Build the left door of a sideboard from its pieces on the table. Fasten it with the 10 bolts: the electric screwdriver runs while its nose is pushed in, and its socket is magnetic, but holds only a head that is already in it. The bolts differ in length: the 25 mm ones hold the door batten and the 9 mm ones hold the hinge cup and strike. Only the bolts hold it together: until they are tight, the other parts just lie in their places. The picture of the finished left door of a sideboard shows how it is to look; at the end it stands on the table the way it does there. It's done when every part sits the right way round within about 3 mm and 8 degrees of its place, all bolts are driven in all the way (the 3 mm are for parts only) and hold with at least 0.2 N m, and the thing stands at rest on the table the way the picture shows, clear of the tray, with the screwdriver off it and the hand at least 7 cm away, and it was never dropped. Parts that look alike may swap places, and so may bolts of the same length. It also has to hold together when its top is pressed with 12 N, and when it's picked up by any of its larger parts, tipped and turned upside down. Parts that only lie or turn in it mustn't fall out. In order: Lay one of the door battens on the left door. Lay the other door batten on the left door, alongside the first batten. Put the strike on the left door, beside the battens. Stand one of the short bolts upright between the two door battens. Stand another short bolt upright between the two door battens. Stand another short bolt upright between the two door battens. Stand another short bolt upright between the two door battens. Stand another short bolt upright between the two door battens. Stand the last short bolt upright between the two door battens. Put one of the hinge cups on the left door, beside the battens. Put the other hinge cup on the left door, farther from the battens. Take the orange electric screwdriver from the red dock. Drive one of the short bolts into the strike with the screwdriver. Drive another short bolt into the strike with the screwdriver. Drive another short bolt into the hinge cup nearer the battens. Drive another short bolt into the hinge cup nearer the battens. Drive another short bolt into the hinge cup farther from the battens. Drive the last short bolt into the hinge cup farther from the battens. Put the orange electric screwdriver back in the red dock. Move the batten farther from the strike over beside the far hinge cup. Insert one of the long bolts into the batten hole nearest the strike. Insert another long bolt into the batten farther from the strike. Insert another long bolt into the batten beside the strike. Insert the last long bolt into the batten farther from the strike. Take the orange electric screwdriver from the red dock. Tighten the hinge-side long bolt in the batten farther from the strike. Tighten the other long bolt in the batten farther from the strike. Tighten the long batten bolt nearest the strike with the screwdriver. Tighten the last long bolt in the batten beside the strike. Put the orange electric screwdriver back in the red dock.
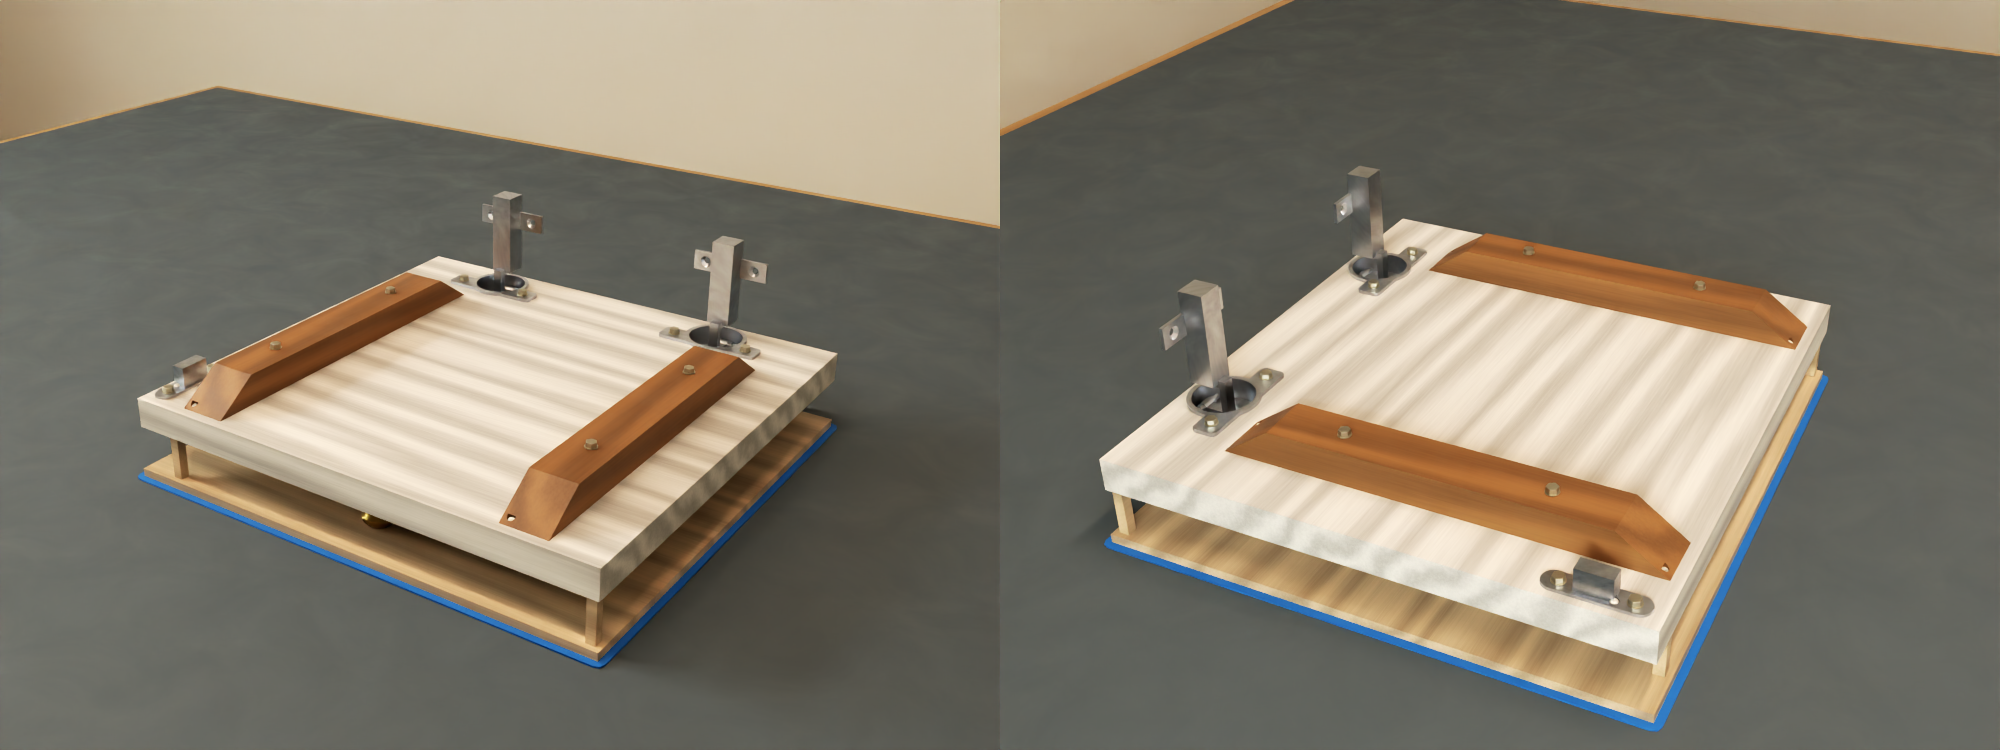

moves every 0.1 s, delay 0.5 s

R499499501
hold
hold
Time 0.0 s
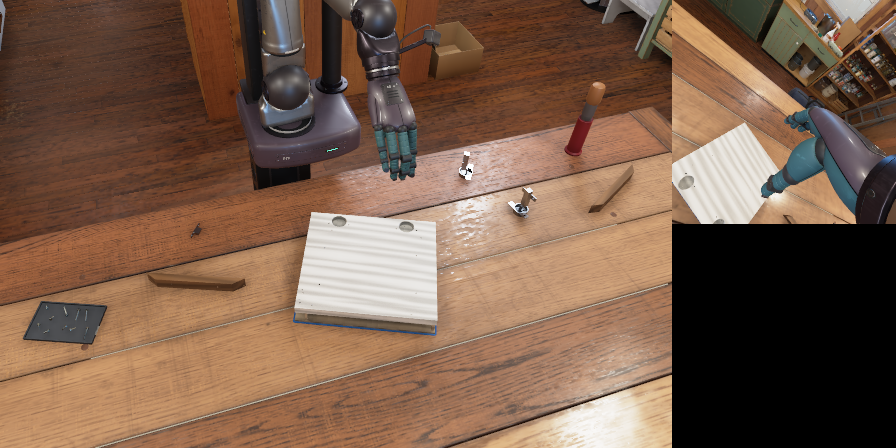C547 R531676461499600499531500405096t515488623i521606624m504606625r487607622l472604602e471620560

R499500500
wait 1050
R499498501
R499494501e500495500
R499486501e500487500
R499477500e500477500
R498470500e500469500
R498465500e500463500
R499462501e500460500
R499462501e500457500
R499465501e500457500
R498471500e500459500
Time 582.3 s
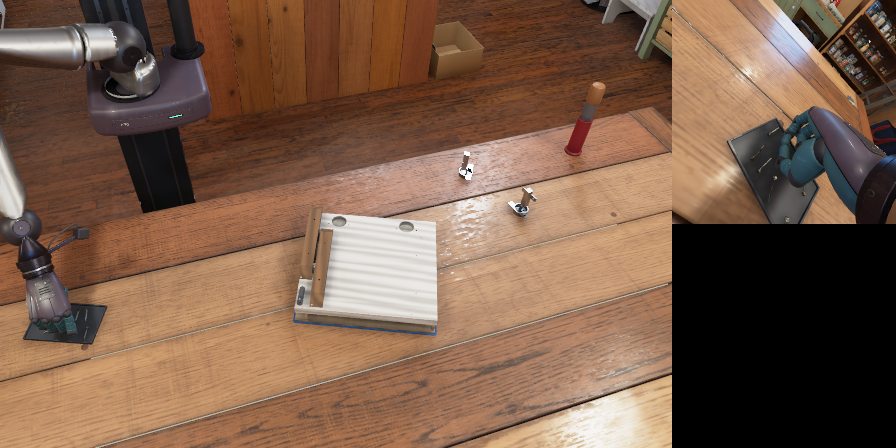C547 R364769423502600495545495411000t518541605i519554607m506545563r490543556l478542551e321651499

R557477517498493506500t500501499m500499502r500499502
R562481519496491506500l501500501
R563484520495491505500m500500502r500500501l500500501e530484491
R564486521494489503500
R564488522494489502500r500500501
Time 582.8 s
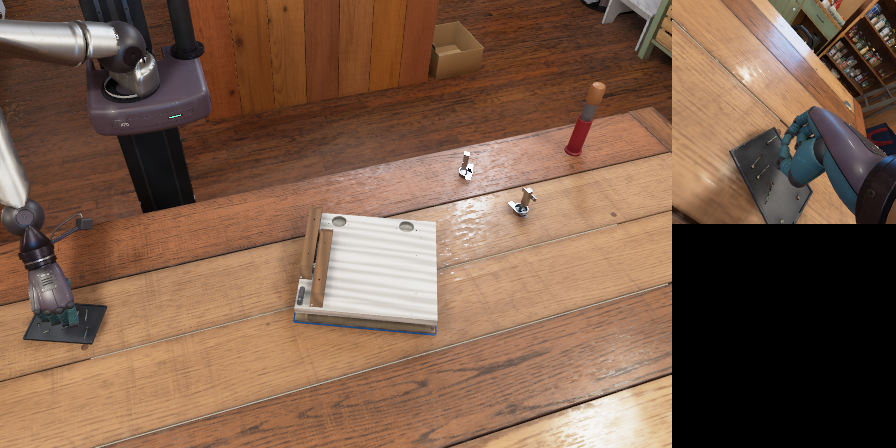C547 R373759426498600495548497413000t518541605i519554607m506545564r490542558l478541552e330639498

R564489521494488500500m500500501
R564489520494487499500l501500501
R564490519495485498500
R563492519496484497500e518508486
R564492520497483496500
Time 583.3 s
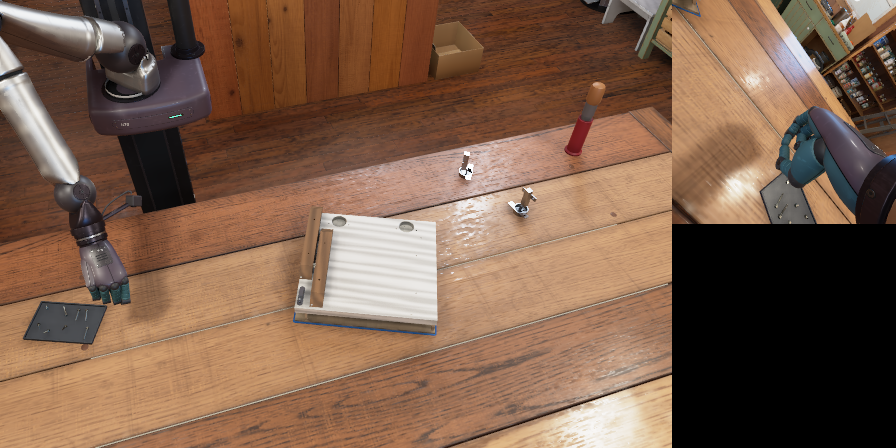C547 R400752434493599487561494421000t517540605i519553607m506544567r490542560l478541554e343632495

R564491520498483496500
R565491520500482496500
R566493520501482496500
R566495520503481496500
R566496520504481497500m500500501
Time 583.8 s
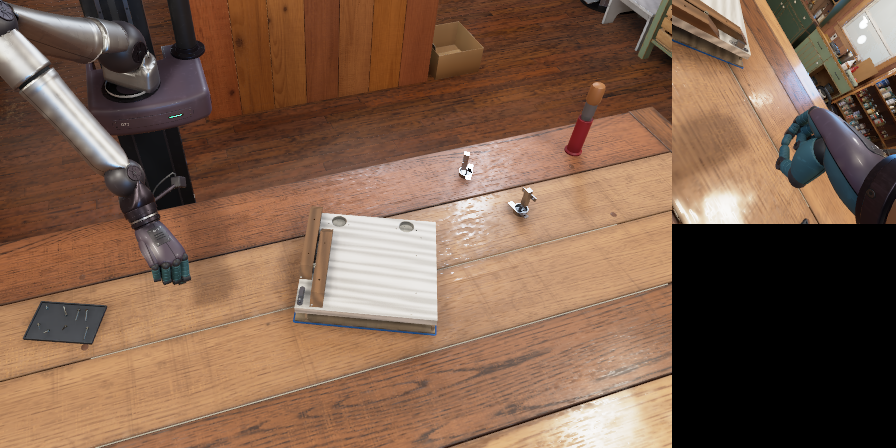C547 R428748442500598479576487437000t517540605i519553607m506544567r490542560l479541555e352634489

R564496519506480499500
R563496519507480501500
R564497519507480503500
R563499519507482505500
R558504517507484505500e572500512
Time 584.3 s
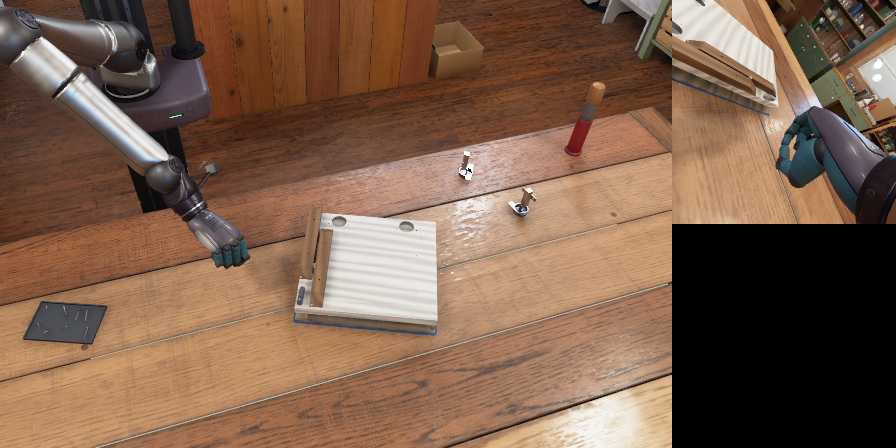C547 R454746450509598482589484457000t517540605i519553607m506544567r490542560l479541555e367635484

R547510514505488505500i500499500
R531516509503493503500
R516519505501497502500
R505519501
R501516501
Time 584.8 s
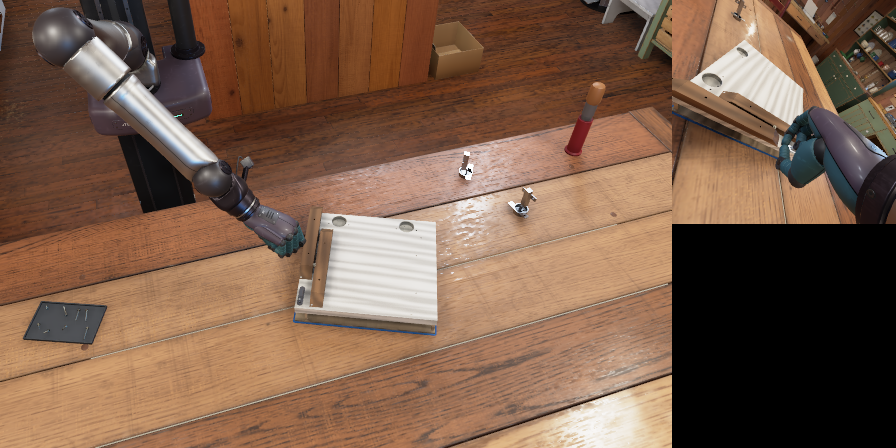C547 R482745459508600495598491483000t517540605i519553607m506544568r490542560l479541555e395634486

R500510500
hold
hold
hold
hold
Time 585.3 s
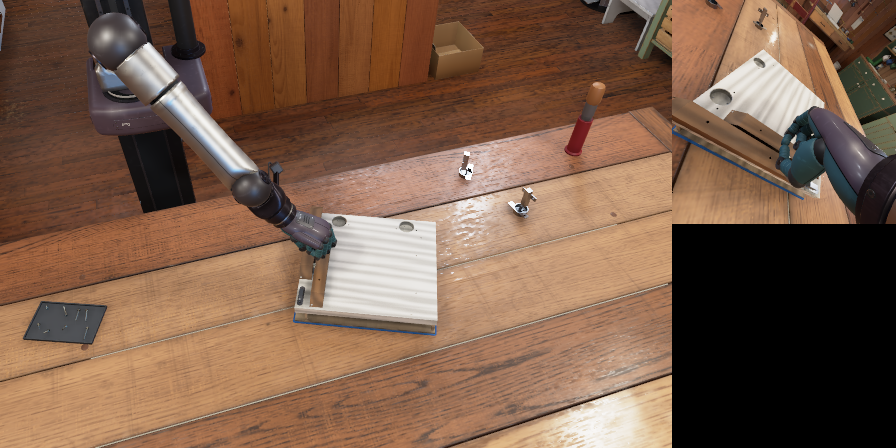C547 R493753462504600500600496491000t517540605i519553608m506544568r490542560l479541555e407639486

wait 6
Ri500498499
hold
hold
hold
hold
hold
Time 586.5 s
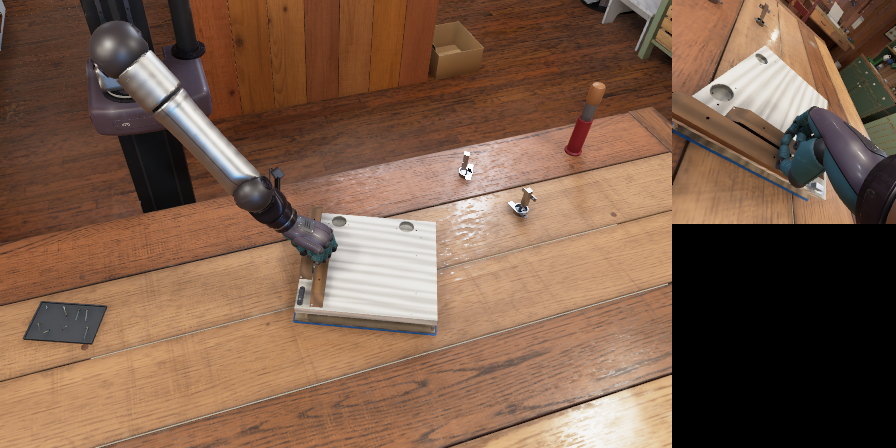C547 R493755462504600499600496491000t517540605i519553608m506544568r490542560l479541555e407641485

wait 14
R498500501
R497501501
hold
hold
R498500500
R498501500
hold
R499501501
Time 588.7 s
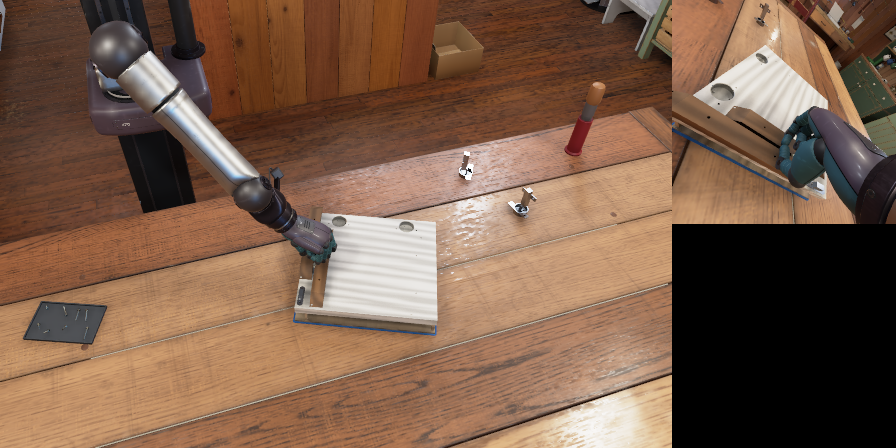C547 R493755462504600499600496491000t517540605i519553607m506544568r490542560l479541555e406641485

hold
R499500501
Rt500501500i500499500
Rt500499500i500501500
Rt500498500
Rt500499500
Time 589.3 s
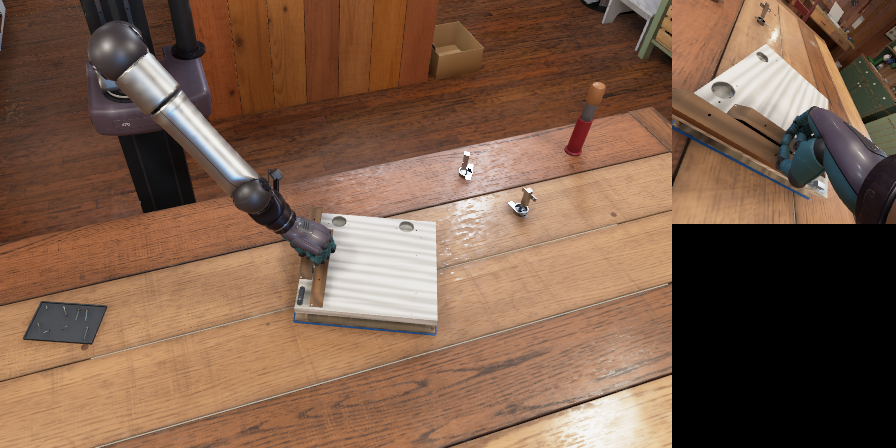C547 R492756462504600499600496491000t517540605i519553607m506544568r490542560l479541555e406641485

R499499500t500498500i500502500
Ri499503500
Ri499503500r500500501
Rt500497500i499504500m500500502r500499503l500499502
Rt500497501m500499503r500498503l500498503
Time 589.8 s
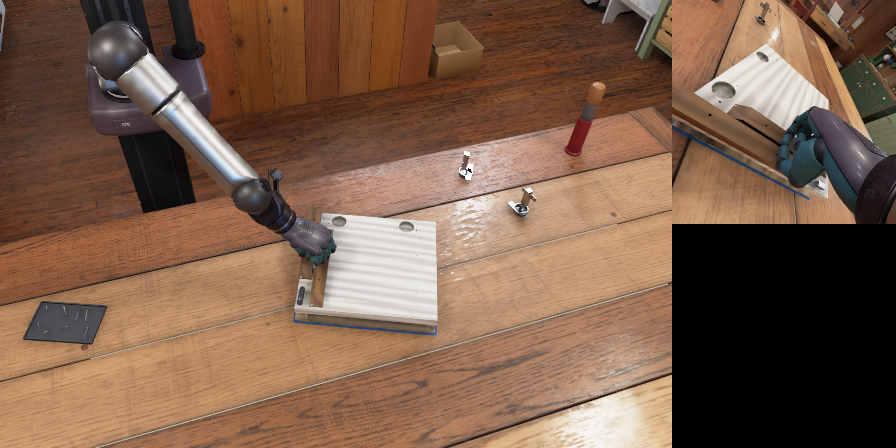C547 R492756462504600499600496491000t517539605i519554607m506544568r490542560l479541555e406641485

R499498501t500497501m500499504r500498503l500499504
Rt500498501i500501500r500500502l500500502
Rm500500502r500500502l500500502
R499498500m500501502
R499496500r500500501
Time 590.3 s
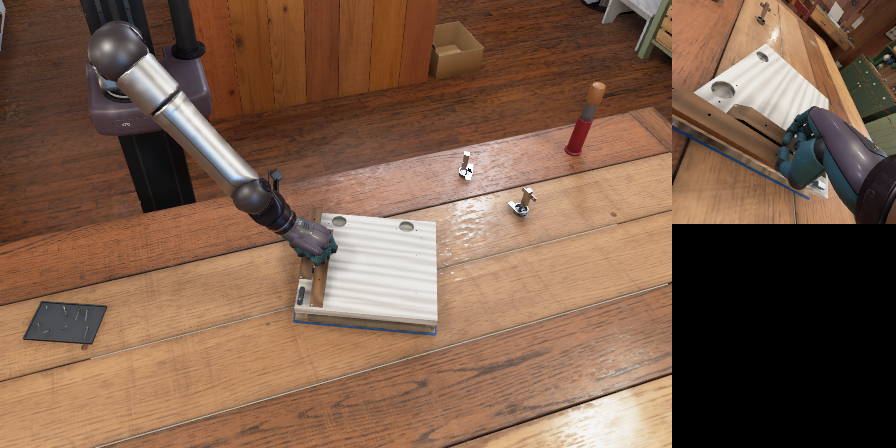C547 R492756462504600499600496491000t517537605i518558607m506544569r490541562l479540556e406642485

R499493500r500500501
R499491500
R498488498
R498486496
R498486496
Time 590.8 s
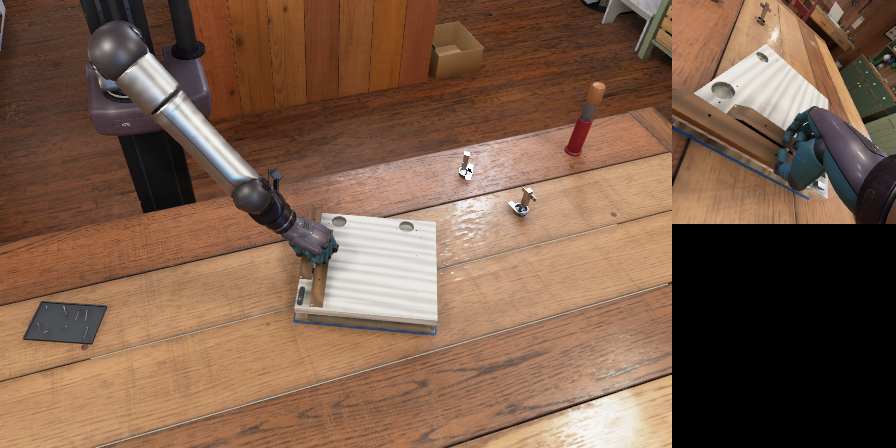C547 R492756462504600499600496491003t517534606i518560608m507543574r490540565l479539559e406641485

R499489499
R499492501
hold
hold
hold
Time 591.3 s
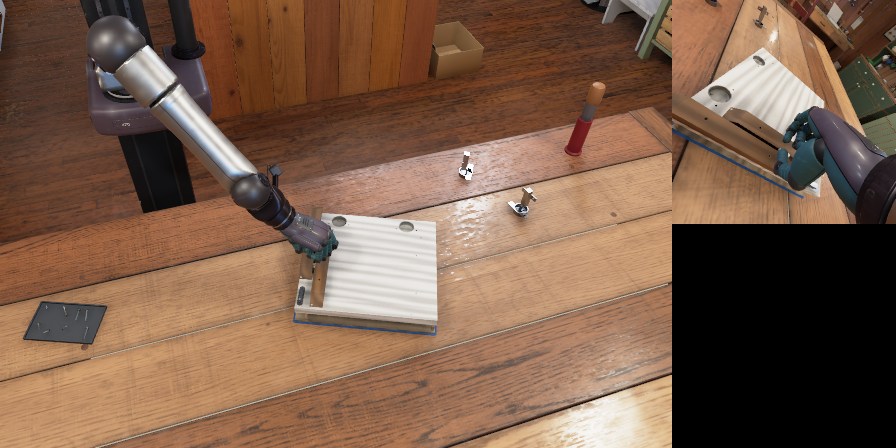C547 R492751461504600499599496491003t517534606i518560608m507543574r490540566l479539559e406638487

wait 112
R498497500
R496489500
R492481499500502500500
R484479497500508500500
R477482495500515500500
R472488494500520500500
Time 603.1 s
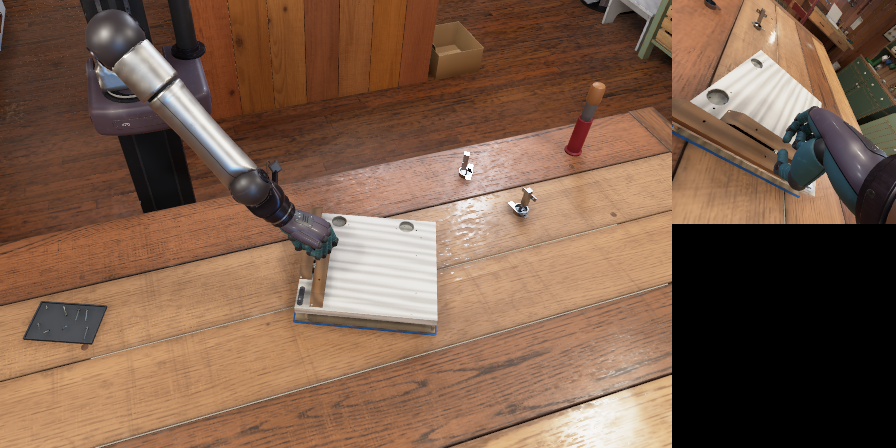C547 R492749461504600499600496491003t517534606i518560608m507543574r490540566l479539559e406636487

R471492494500523500500
R471495494500524500500
R472497494499524500500
R471499494499524500500
R471500494500524500500
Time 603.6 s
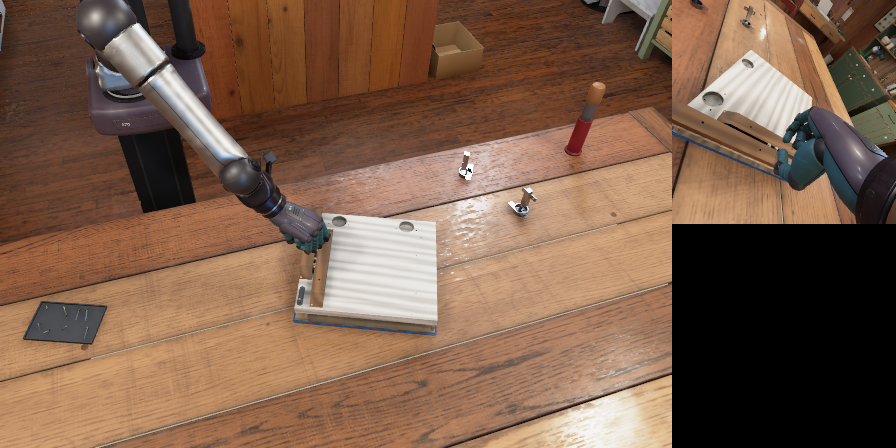C547 R484742459504600499596496474003t517534606i518560608m507543574r490540566l479539559e401628492

R471500494500524500500
R471500493500524500500
R471501493500524500500
R470501493500524500500
R471502493500524500500
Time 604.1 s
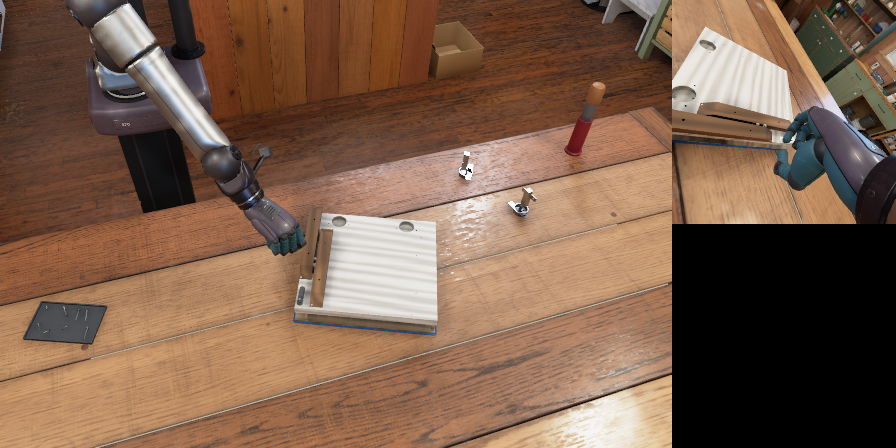C547 R474741456504600497583495444003t517534606i518560608m507543574r490540566l479539559e399622497

R471501494499524501500
R471501494499523501500e509495510
R471501495500523501500
R470502494500524500500
R471503494500524500500
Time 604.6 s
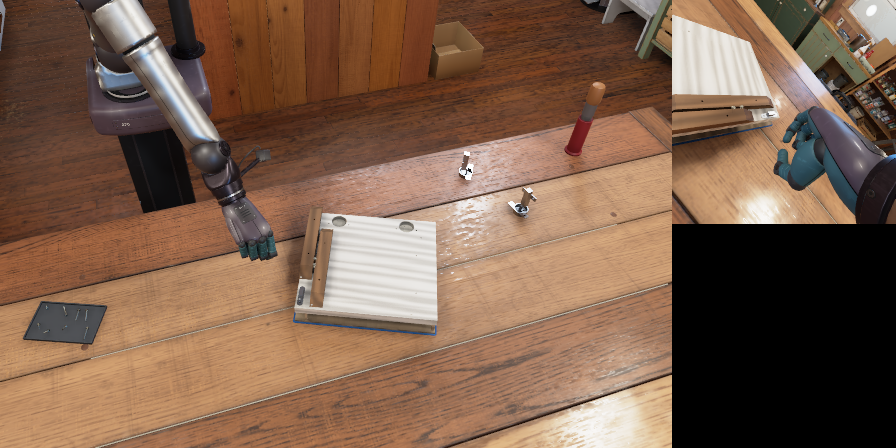C547 R460742452503600496554495416003t517534606i518560608m507543574r490540566l479539559e400618502

R470503494500524500500
R470503494500524501500
R470503494500524501500
R471503495500524501500
R470503494500524500500
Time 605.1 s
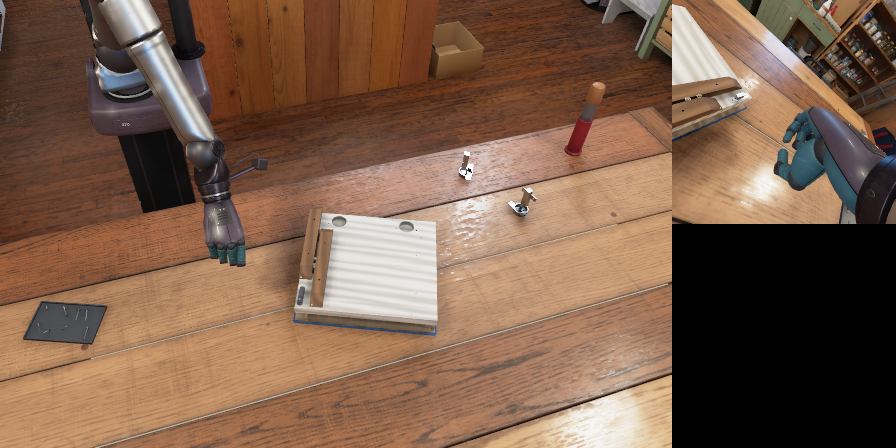C547 R448743449502600495521495402003t517534606i518560608m507543574r490540566l479539559e404616505

R471503494500524500500e498505494
R471503493500524500500
R471504494500524500500
R470504494500523500500
R470503494500523501500
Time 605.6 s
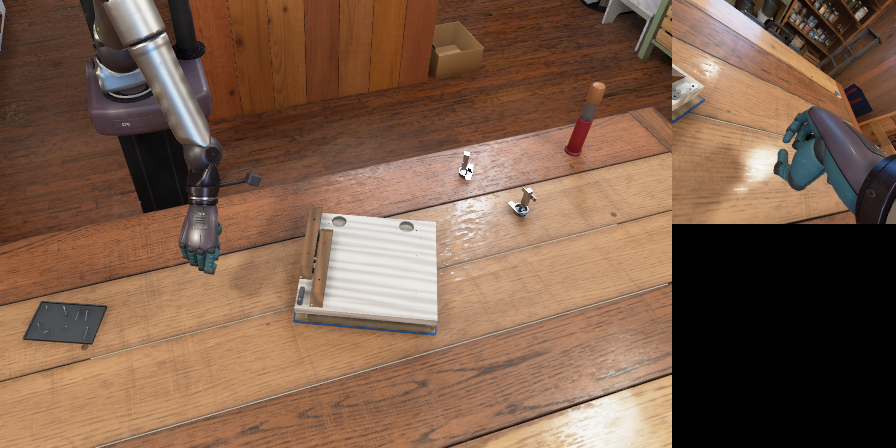C547 R436745446500600495485495401003t517534606i518560608m507543574r490540566l479539559e406617506

R470503493500524501500
R470504494500524500500
R471505494500524500500
R471505493500524500500
R471504493500524500500
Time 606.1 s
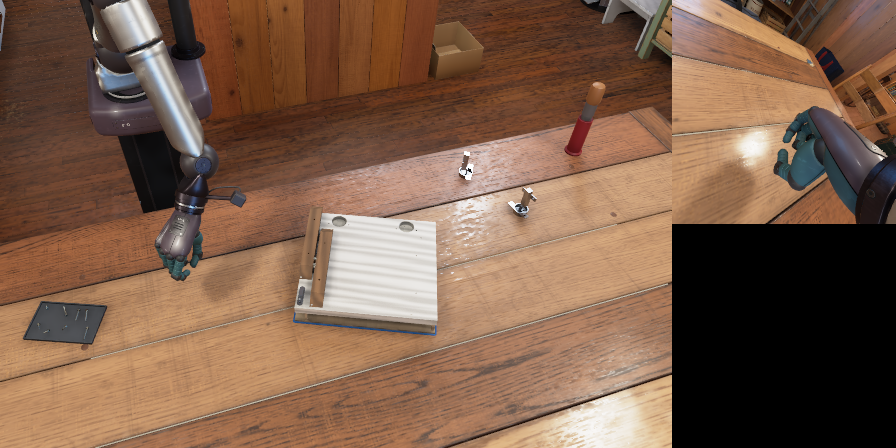C547 R423746443498600496452495413003t517534606i518560608m507543574r490540566l479539559e404619502

R470505494500524500500
R470504494500524500500
R471504494500524500500
R471504493500524500500
R471504492500523501500
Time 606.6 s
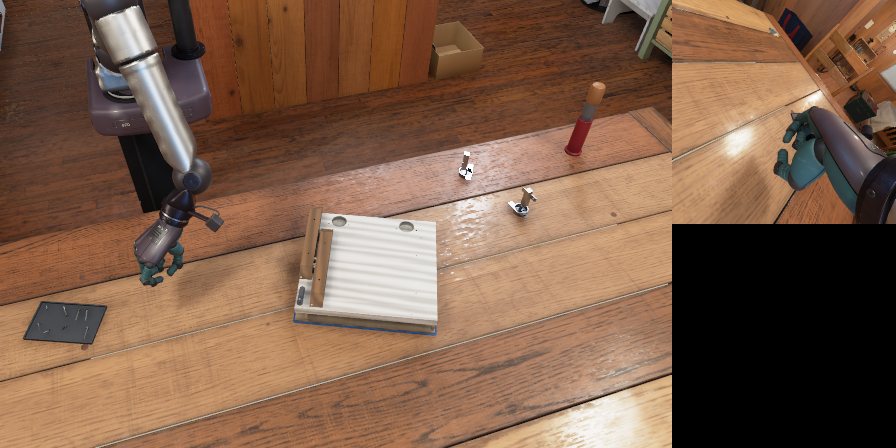C547 R411749439497600497424495436003t517534606i518560608m507543574r490540566l479539559e403623498

R471504492500523501500
R471504493500524500500
R470505494500524500500
R470505494500524500500
R471506493500524500500
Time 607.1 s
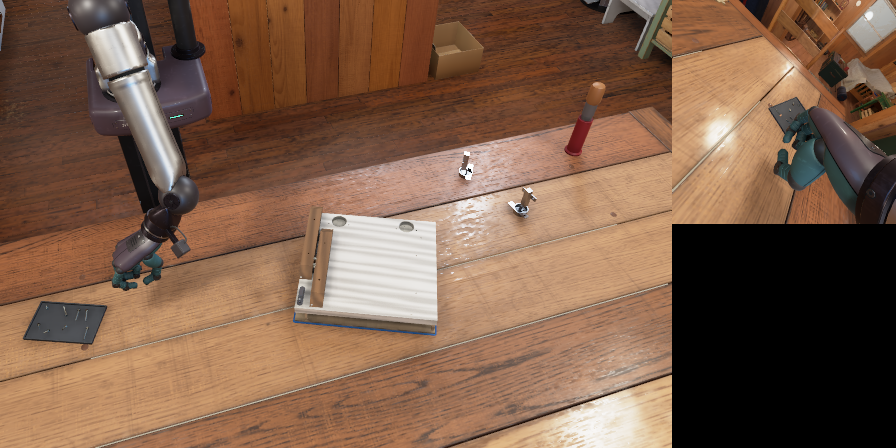C547 R398751436495600498406495467003t517534606i518560608m507543574r490540566l479539559e399627492

R472506493500524500500
R472507493500524500500
R472507494500523500500e488518487
R472507494500523500500
R471507495500524500500
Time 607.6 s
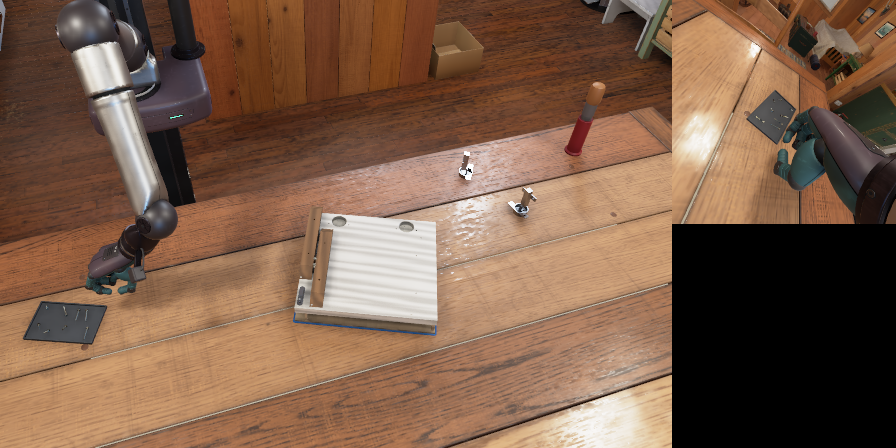C547 R387753433495600500400495499003t517534606i518560608m507543574r490540566l479539559e394633486

R471508494500524500500
R471509494500524500500
R471512494500523500500
R472515494500521500500e473528487
R477519495500516500500
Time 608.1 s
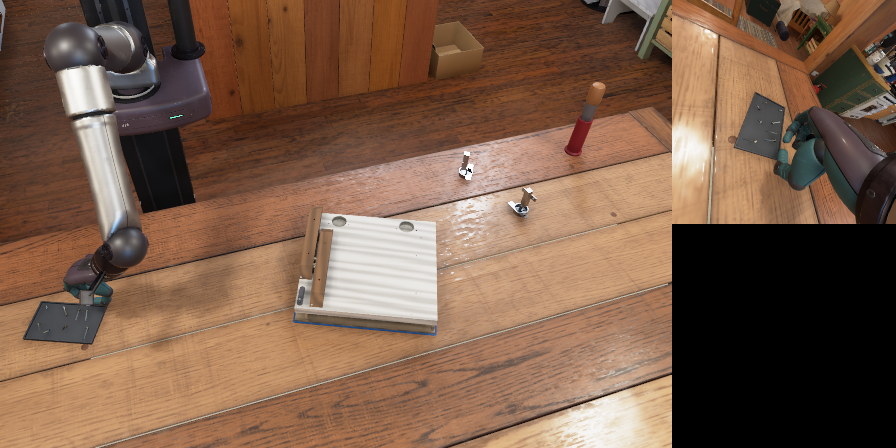C547 R374756430495600502408495538003t517534606i518560608m507543574r490540566l479539559e388641480

R482522497500510500500e478527491
R490522499
R495519500e488518496
hold
R500505501
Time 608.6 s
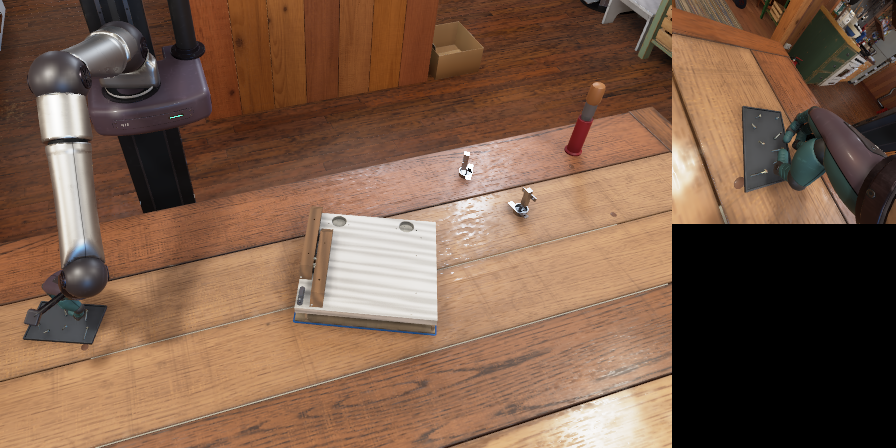C547 R363762427496600503422495563003t517534606i518560608m507543574r490540566l479539559e378652475

hold
hold
R500499501
hold
hold
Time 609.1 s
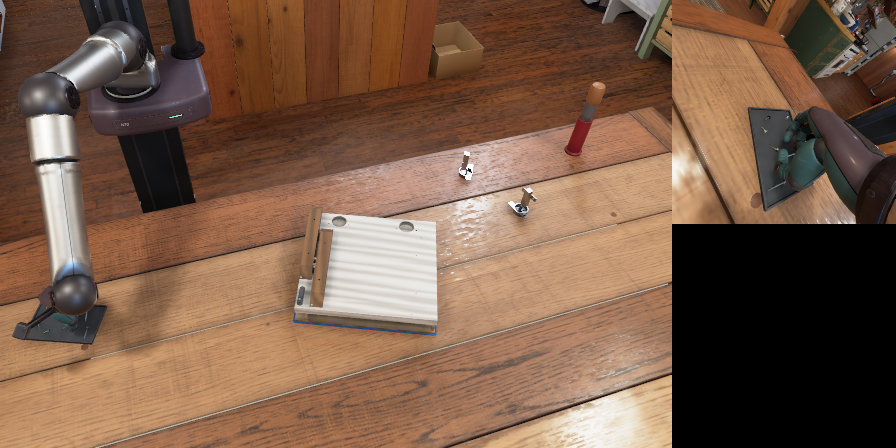C547 R360769426496600503425495566003t517534606i518560608m507543574r490540566l479539559e374659473

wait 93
R499500500
R498503497
R496506494499499499500
R496508493
R498508495
R499507498
R500506500
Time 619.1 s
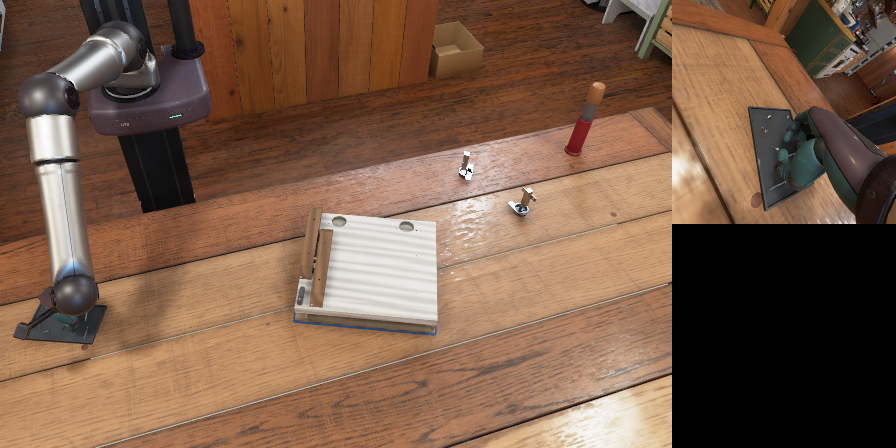C547 R360769426496600503425495566003t517534606i518560608m507543574r490540566l479539559e374660472

hold
hold
hold
hold
Rt501499501
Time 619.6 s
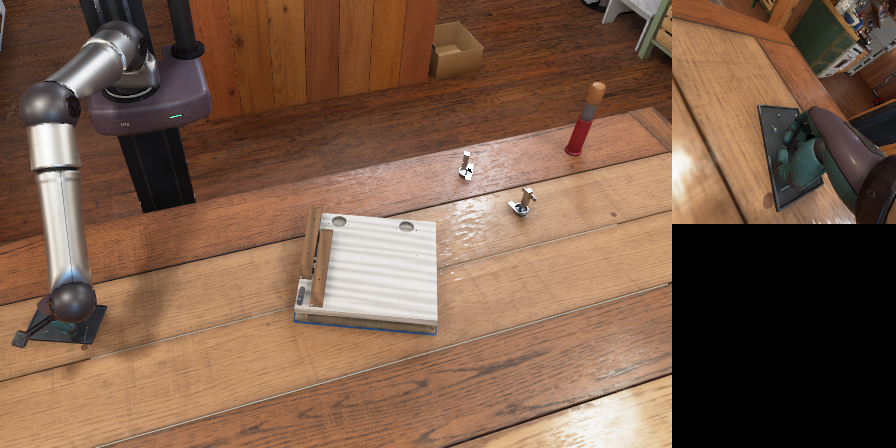C547 R359772424497600503424496565003t517534606i518560608m507543574r490540566l479539559e373663472

Ri500500501
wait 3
Rt500503499i500497499m500500499r500500499l500500499
Rt501505498i501495498m500500497r500500497l500500497
Rl501500497
Rt501504499m500500497r500500497
R500501501i500498500m500500497r500500497l501501497
Rt500502500m500500497r500500497
Ri500498500m500500497r500500497
R500500501t500502500i500498500m500500497r500500497l500500498
R500499501i500497500m500500497l500500498
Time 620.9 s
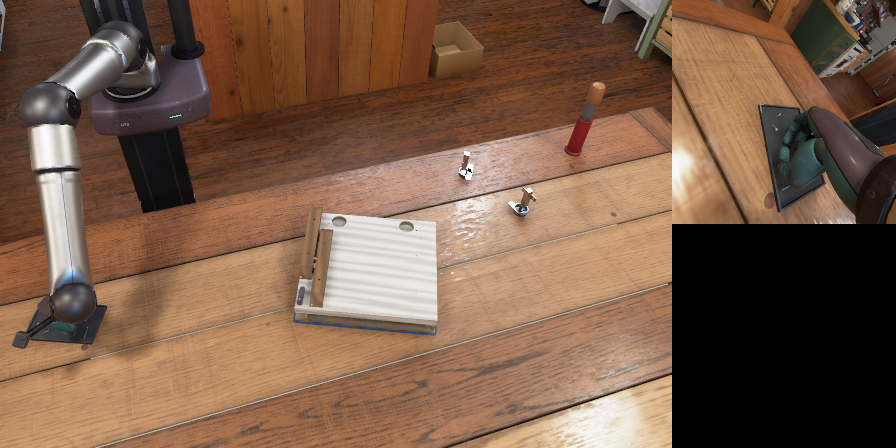C547 R359773424497600502424496565000t518539604i519555606m507544571r490540563l479539557e373664472

R500497501t500503499m500500497r500501498
R500494501m500500497l500501499
R499491501t500504499i501497499m500501498r499501499l500501499
R499490501i501496498r499501499
R499491501t500504498m500501499l500501499
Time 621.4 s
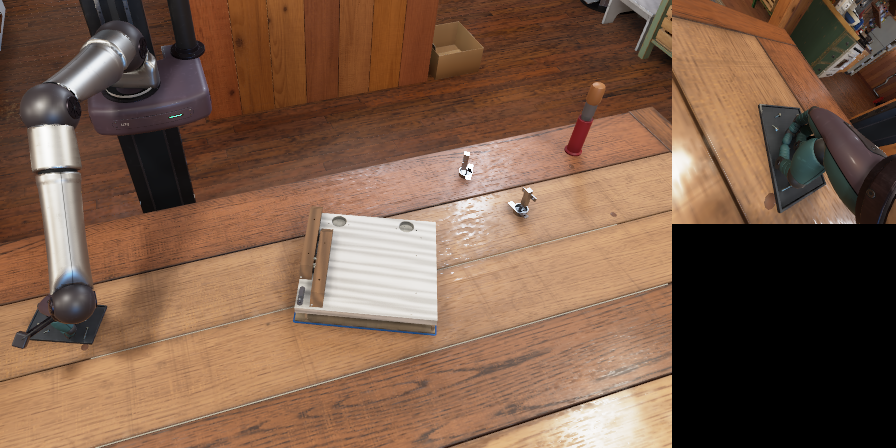C547 R359773424496600502424496565000t518540605i519554606m507544566r491540559l479540553e373664472

R499494501t500504498r500501499
Rr500501499l500501499
hold
Rr500502499
hold
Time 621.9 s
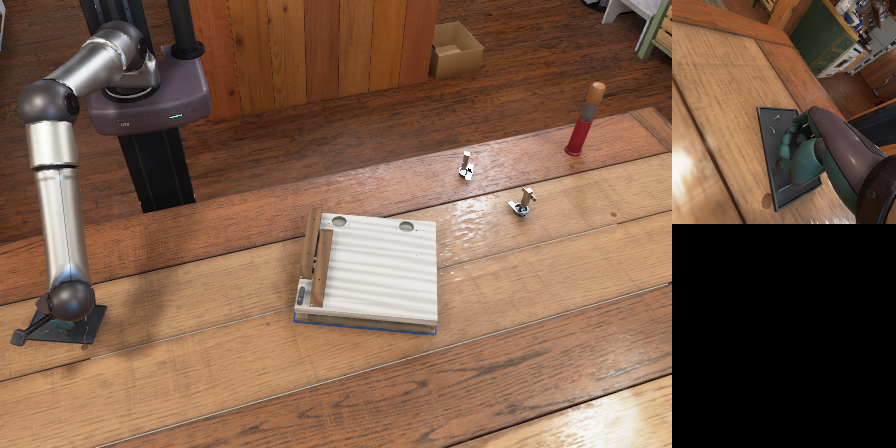C547 R359770424497600502424496565000t518541605i519554607m507545563r490541557l479541552e373661472

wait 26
R500495500499499501500t500503498i500496498
R500489498t500503499i500497499m500500501
R497484492497496505500t500502499r500499501l500499501
R493483486494493509500m500500502r500499502l500499502
R490483480492489513500i500498499m500500502
R490482475490487515500m500499502r500499502l501499502
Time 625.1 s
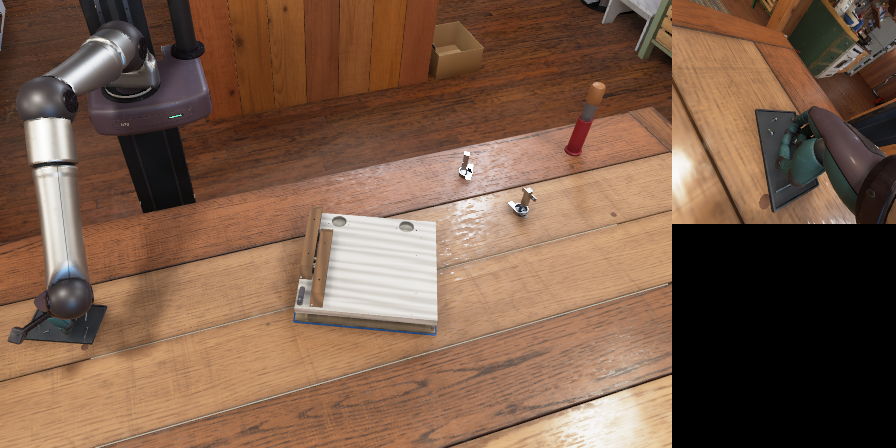C547 R359769424497600502424496565000t518541605i519554607m507545562r490543556l478542551e373660472

R491479472489486515500t500501499m500499502
R494478471488486515500r500500502
R496477470488485515500m500500502r500500501l500500501
R500476470488485514500e526494504
R503474469488484514500
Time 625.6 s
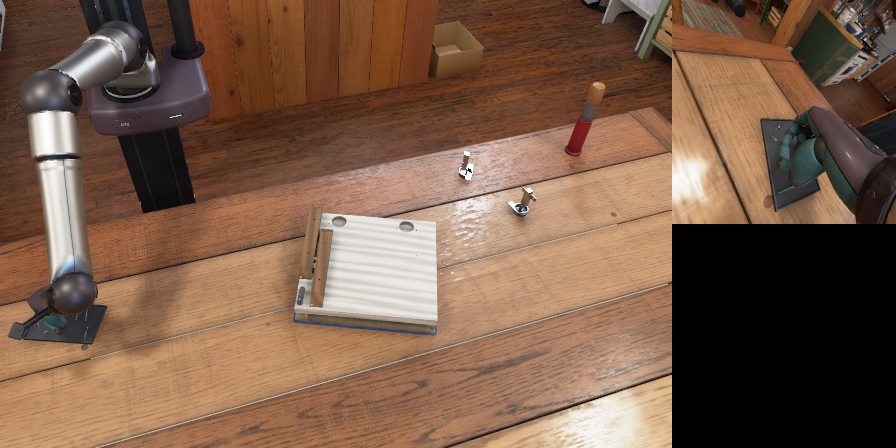C547 R356762417484598493418491557000t518540606i519553607m507544565r490542558l478541553e378657473

R507473469488484513500r500500501
R511473470488483512500
R515473470488482511500
R519473469488482511500m500500501
R522472469489482511500
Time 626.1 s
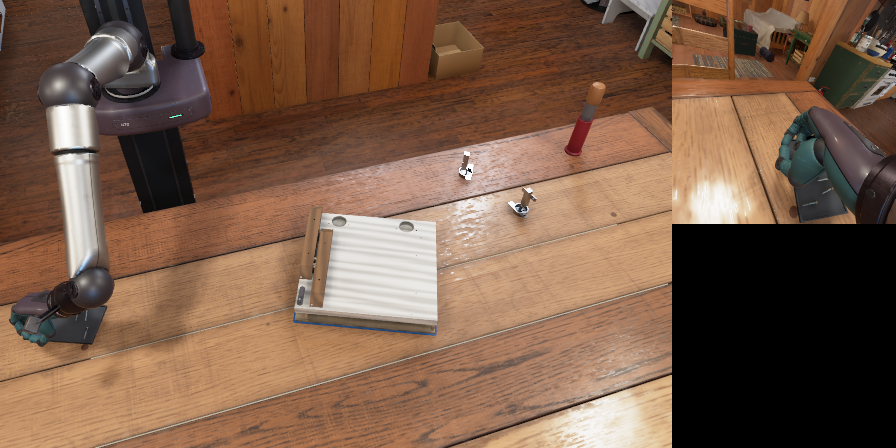C547 R354753404469591473411482542000t518540606i519553607m507544567r490542559l478540554e388653475

R525473470489481510500
R527473471489481509500
R530473473489480508500l501500501
R534474474489480508500
R538475476490479508500
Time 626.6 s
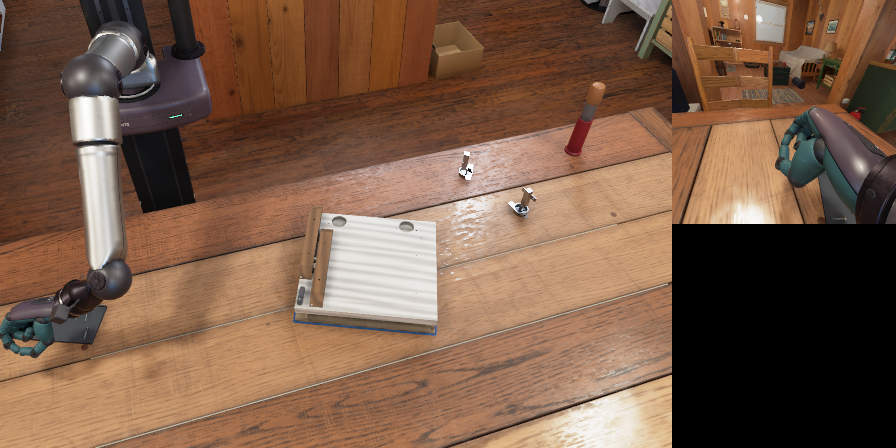C547 R361740388464577446407470520000t518540606i519553607m507544568r490542560l478540554e397651477

R541477479490479507500e525501509
R544477481491479507500
R546478484492479506500
R548478486492478506500
R550479488492478506500
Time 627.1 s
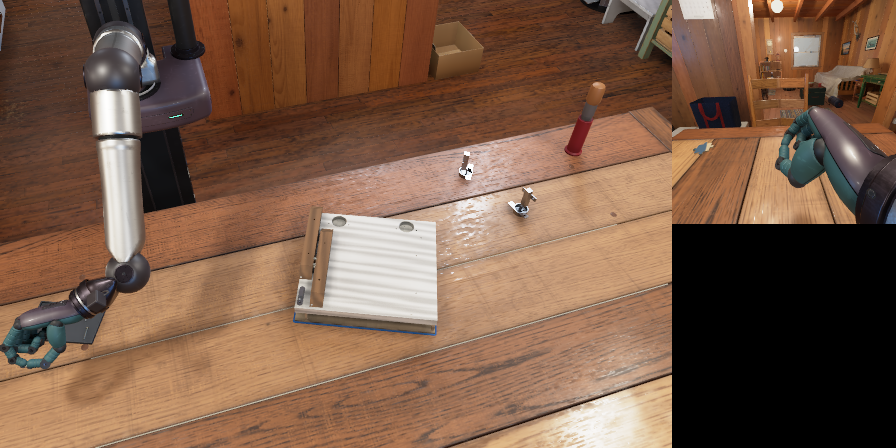C547 R375728375475563426408460497000t518540606i519553607m507544568r490542561l479540555e406650480

R552481491493478506500
R554482494494478506500t501502500
R554483498495477505500
R555485501495477505500
R557488504496477505500
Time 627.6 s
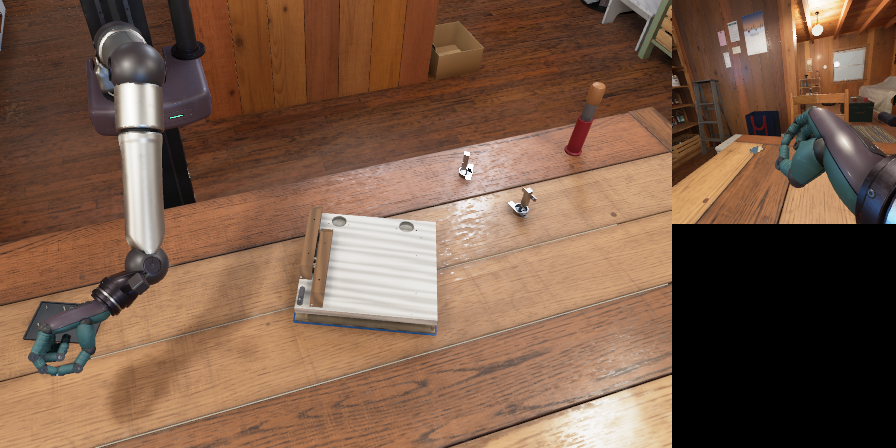C547 R394719368493552415416451477000t518540606i519553607m507544568r490542561l479540555e415649485

R558490507496477506500
R559491510497477506500
R558492513498477506500
R557494517499477506500e509496509
R555497520499477506500
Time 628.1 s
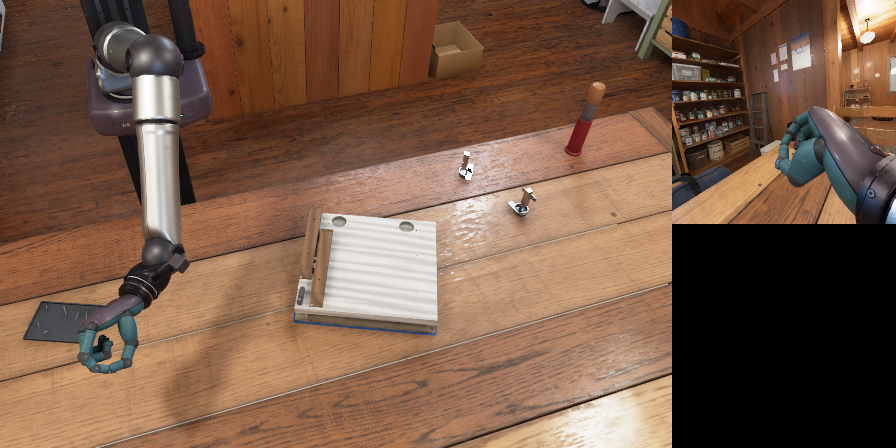C547 R422712366521545413434440454000t518541606i519553607m507544568r490542561l479540555e422648489

R555500523500477506500
R554500525500477507500
R553502528500477507500t500501499
R552504532501477508500
R551507536502477508500t500502499
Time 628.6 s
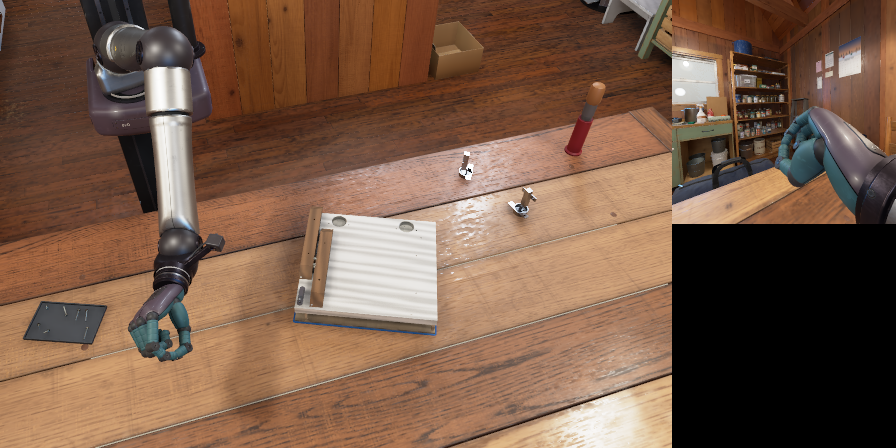C547 R449709373545546423459434437000t519541606i519553607m507544568r490542561l479540555e426646493

R548508538502477509500e506494507
R544510540502478509500
R541511541502478510500
R537513543502479510500
R534514544503479511500
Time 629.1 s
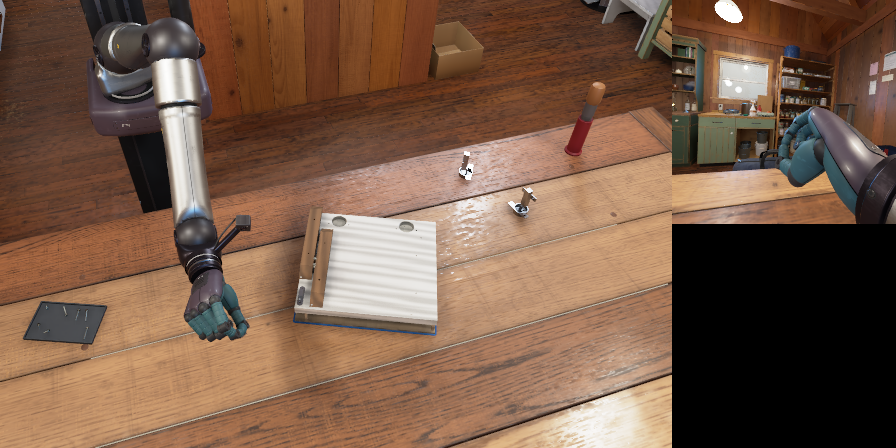C547 R471711384561552440487431428000t518540606i519553607m507544568r490542561l479540555e427643496

R531516545503479512500
R528517546503479513500
R523519547502480513500e506496509
R519521548502481513500
R516522548502481514500
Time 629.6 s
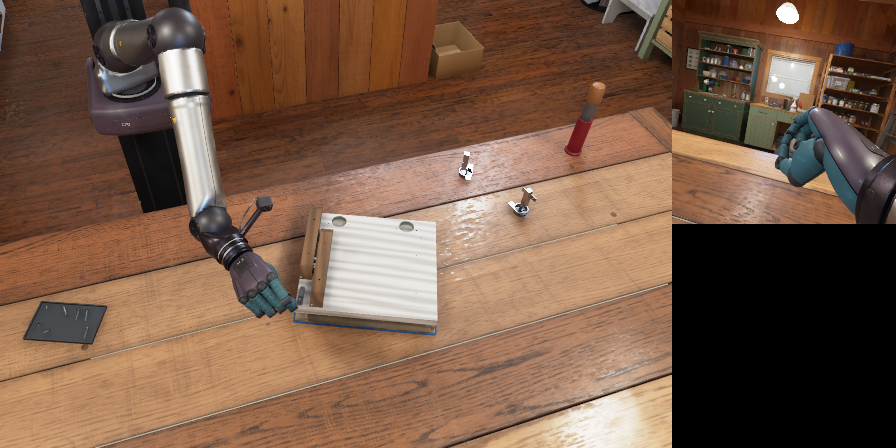C547 R490716403568563463521434428000t518541606i519553607m507544568r490542561l479540555e429640500

R513521547502481515500
R510521546501481516500
R506521545500482516500
R502522544500483516500
R499523542500483516500e511498514
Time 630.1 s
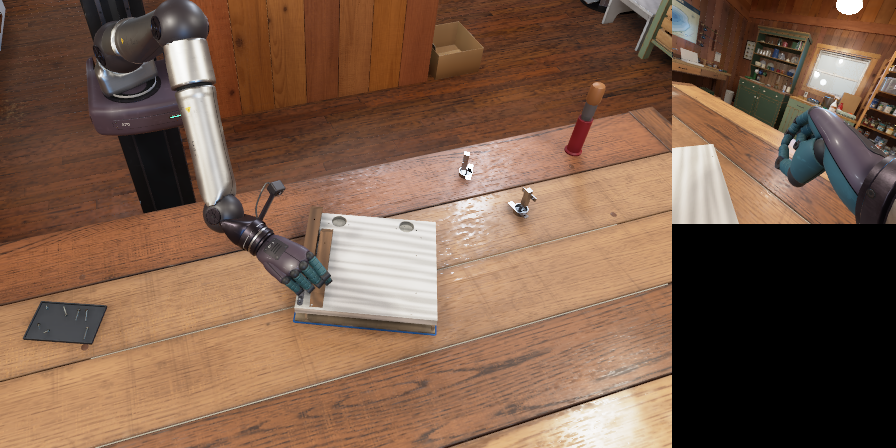C547 R501727426561578486556445438000t518541606i519553607m507544568r490542561l479540555e432638504

R495522539499483517500
R493522538498483517500
R489521535497484517500
R487519533496484517500
R486518529495485517500
